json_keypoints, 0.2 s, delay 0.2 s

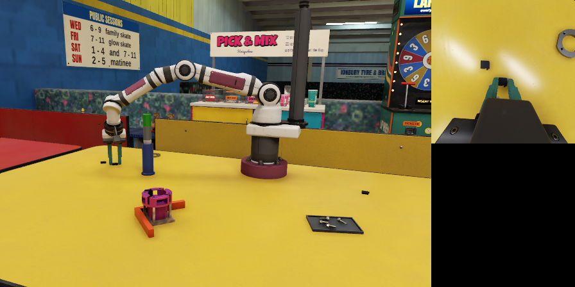R 125 -561 14, -30 -23 -93, -60 80 0, 21. Camera 1145 196 340, -93 -31 -20, -32 95 2
{"arm": {"points": [161.3, -534.1, 125.6, 137.8, -577.7, 14.3, 113.1, -545.0, 14.3]}}

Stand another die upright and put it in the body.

{"arm": {"points": [162.0, -533.4, 126.6, 137.7, -575.9, 15.5, 115.9, -547.1, 15.2]}}
